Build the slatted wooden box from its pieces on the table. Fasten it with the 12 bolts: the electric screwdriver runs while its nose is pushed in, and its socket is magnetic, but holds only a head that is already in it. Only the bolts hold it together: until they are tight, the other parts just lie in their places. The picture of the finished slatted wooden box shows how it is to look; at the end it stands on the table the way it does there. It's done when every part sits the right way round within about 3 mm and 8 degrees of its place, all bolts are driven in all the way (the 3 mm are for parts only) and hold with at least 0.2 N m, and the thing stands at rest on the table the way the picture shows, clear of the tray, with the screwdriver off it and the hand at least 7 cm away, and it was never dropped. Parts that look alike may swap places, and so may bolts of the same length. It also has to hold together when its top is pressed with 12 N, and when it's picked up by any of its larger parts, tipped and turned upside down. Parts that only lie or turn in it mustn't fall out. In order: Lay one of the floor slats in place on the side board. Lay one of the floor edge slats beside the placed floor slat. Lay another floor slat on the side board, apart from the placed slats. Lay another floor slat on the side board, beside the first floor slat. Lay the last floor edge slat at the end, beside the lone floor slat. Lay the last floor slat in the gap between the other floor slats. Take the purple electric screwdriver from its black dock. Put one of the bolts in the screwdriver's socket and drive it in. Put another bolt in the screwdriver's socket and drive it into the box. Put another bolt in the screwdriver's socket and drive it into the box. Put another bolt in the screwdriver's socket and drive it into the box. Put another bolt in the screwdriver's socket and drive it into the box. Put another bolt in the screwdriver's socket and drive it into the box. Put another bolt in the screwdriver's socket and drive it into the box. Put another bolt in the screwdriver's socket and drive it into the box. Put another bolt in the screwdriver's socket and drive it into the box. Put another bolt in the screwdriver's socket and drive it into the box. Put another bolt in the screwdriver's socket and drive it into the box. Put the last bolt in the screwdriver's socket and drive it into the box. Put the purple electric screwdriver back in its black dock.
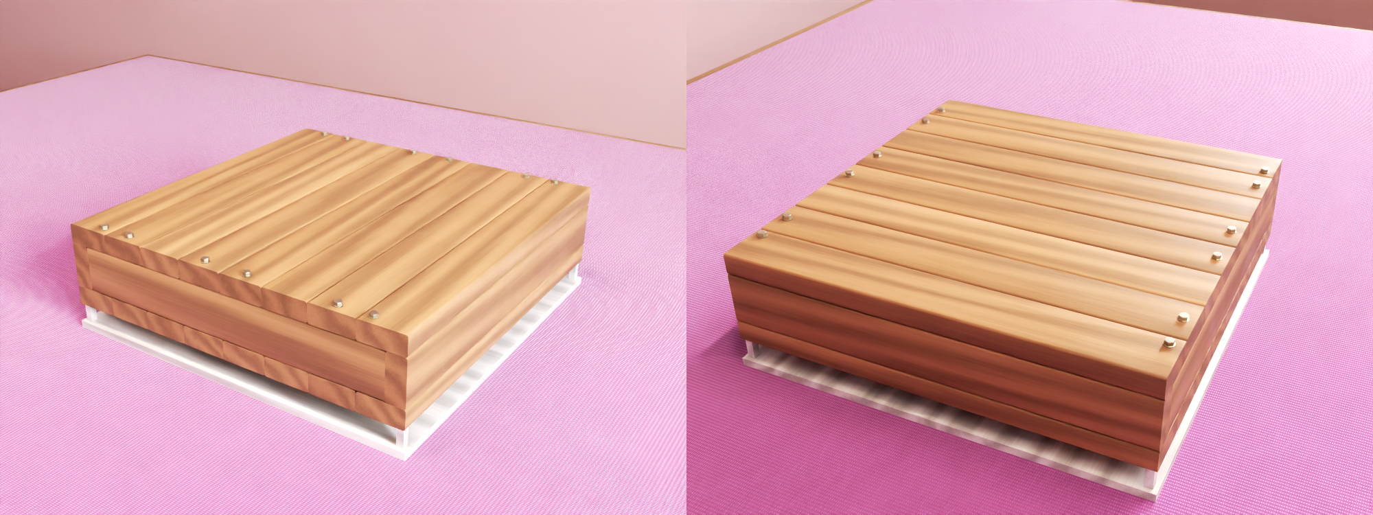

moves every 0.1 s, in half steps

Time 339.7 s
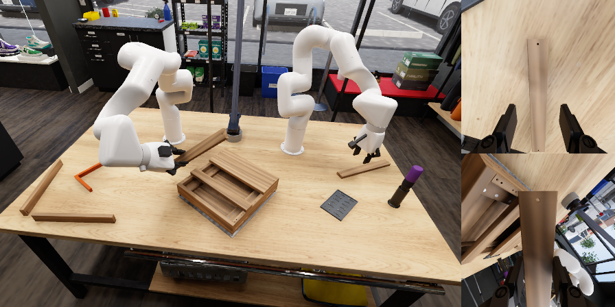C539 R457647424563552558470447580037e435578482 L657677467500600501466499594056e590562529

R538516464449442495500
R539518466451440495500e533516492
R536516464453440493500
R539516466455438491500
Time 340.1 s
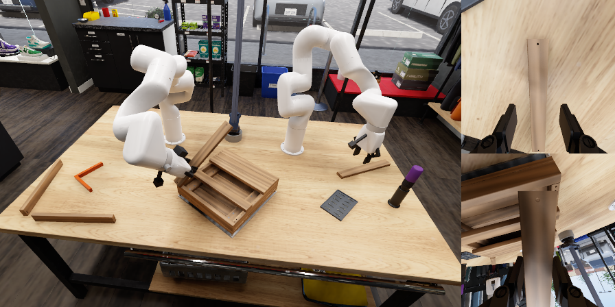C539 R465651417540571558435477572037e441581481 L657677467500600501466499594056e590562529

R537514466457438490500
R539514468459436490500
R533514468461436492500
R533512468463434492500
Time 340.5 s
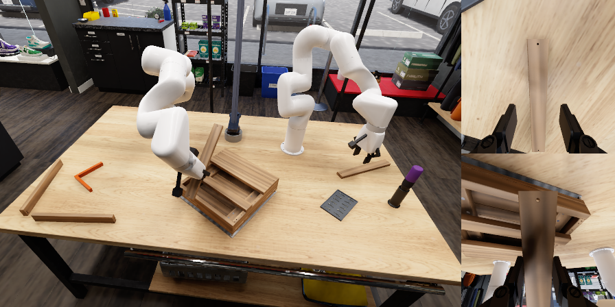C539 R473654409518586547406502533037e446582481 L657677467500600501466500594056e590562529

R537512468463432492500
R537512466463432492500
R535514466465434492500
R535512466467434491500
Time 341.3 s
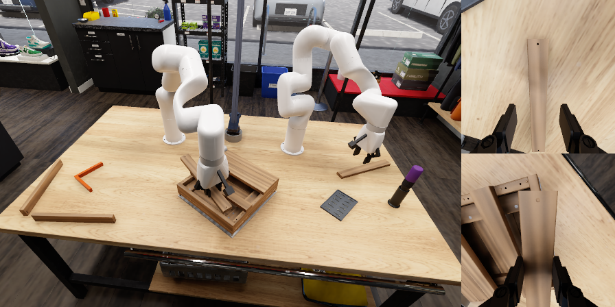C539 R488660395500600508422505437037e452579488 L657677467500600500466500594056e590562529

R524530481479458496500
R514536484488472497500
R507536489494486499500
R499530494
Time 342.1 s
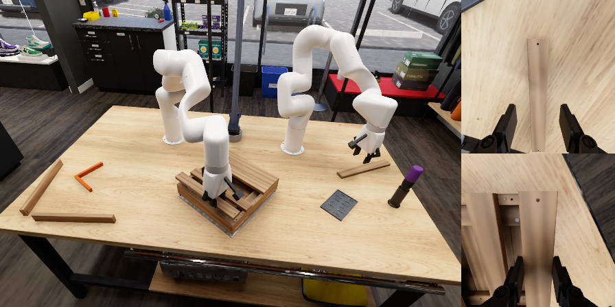C539 R491669392501600500435500424037e454580489 L657677467500600500466500594056e590562529

hold
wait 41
R503502506
R509504513
R516508522
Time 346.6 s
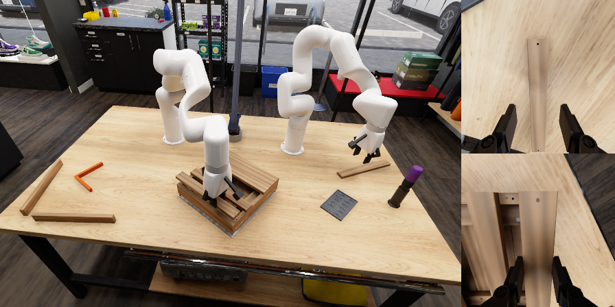C539 R492669393501600500435500424037e454579489 L657677467500600500466500594056e590562529

R523512530
R521516528
R521520524
R514520515
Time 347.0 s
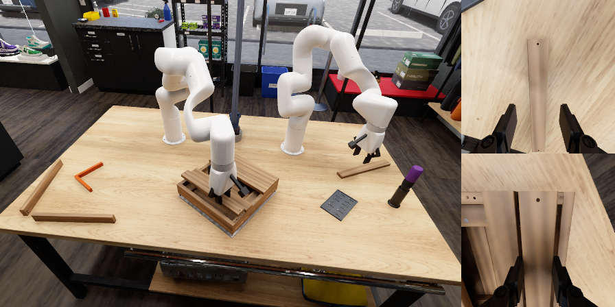C539 R496673399501600500435500424037e454578492 L657677467500600500466500594056e590562529

R509518509
R505512506
R502506504
hold
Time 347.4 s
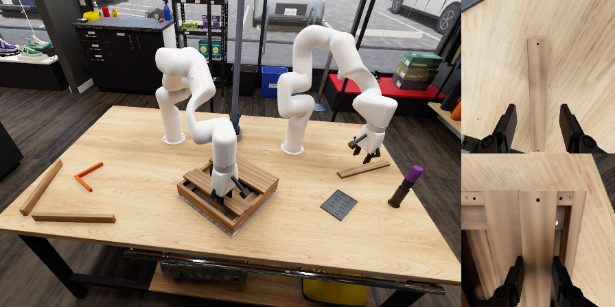C539 R497675400501600499435500424037e455578492 L657677467500600500466500594056e590562529

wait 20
R502500500
hold
hold
R502500500
hold
hold
hold
hold
hold
hold
R502502500500500500515
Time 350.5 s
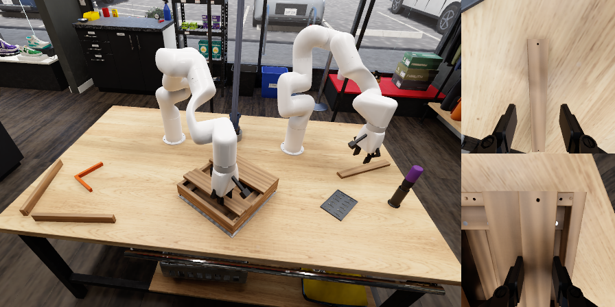C539 R498675400501600500435500424037e455579491 L657677467500600500466500594056e590562529

R502502500500500500509
hold
R498500500
hold
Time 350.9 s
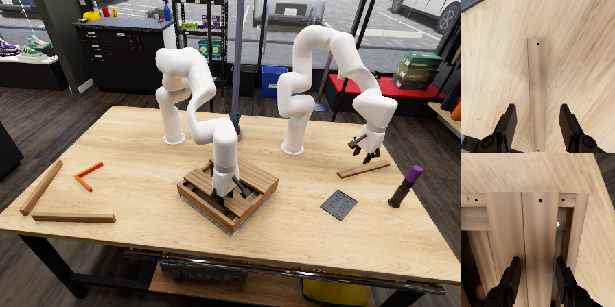C539 R498675400501600500435500424046e455579491 L657677467500600500466500594056e590562529

hold
hold
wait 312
L500502500
L498514502
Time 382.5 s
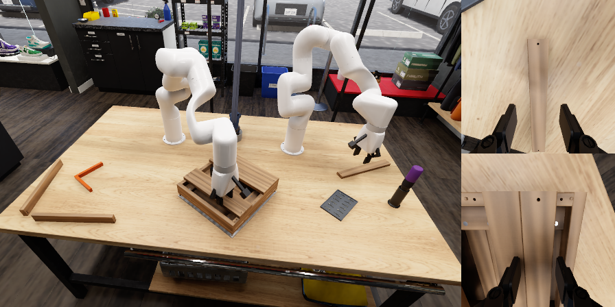C539 R498675400501600500435500424046e455579491 L657677467500600500466500594056e591562529

L496530502
L496554502
L498568498
L496568500500498500500
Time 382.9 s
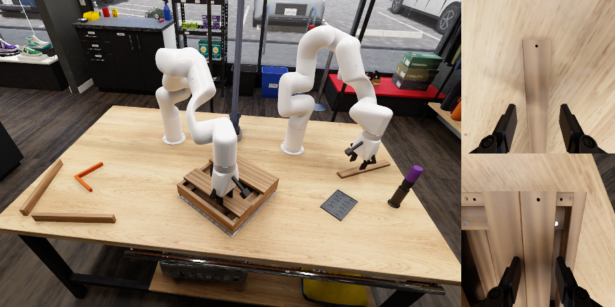C539 R498675400501600500435500424046e455579491 L656689467499600501466499594056e595561521

L498554500
L500536502
L502522500
L502510500
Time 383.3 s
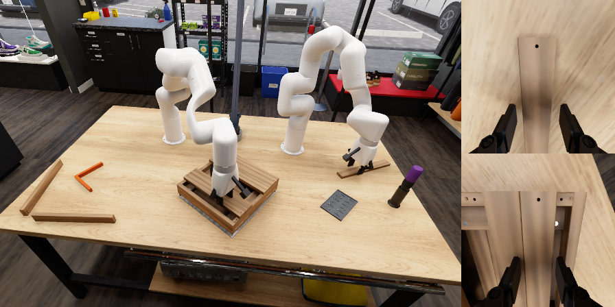C539 R498675400501600500435500424046e455579491 L656696468499600501465499594056e598561510

hold
L500500500500500498500
hold
L500500500
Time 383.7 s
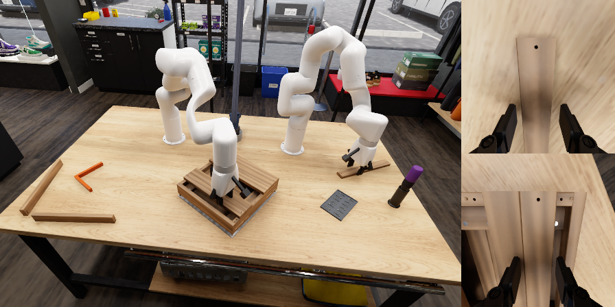C539 R498675400501600500435500424046e455579491 L656696468500600501465499594056e598561510

L500500498500500500460
L500500498500500500460
L500500500500500500460
L502500502500500500460
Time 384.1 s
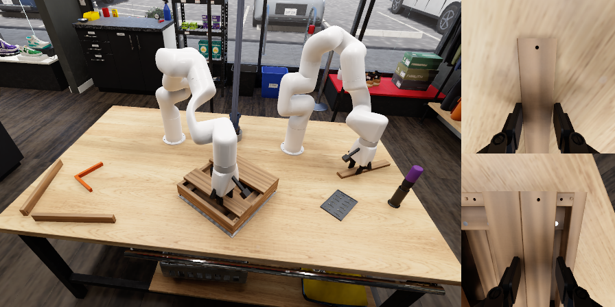C539 R498675400501600500435500424046e455579491 L656696468500600501465499594041e598561509

L500500500500500500460
L500500500
hold
hold
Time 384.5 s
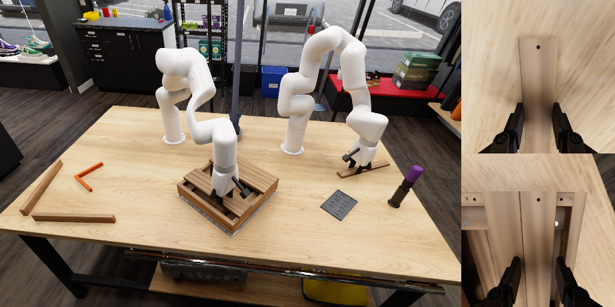C539 R498675400501600500435500424046e455579491 L656696468500600501465499594037e598561509

hold
hold
hold
hold
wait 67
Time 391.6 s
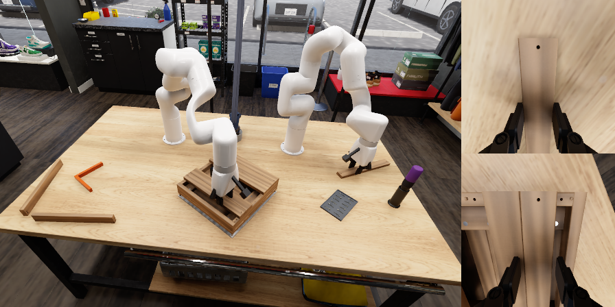C539 R498675400501600500435500424046e455579491 L656696468500600501465499594037e598561509

L500498500
R500492500 L500490500
R498484500 L500478500
R496468498 L500462498500500502500
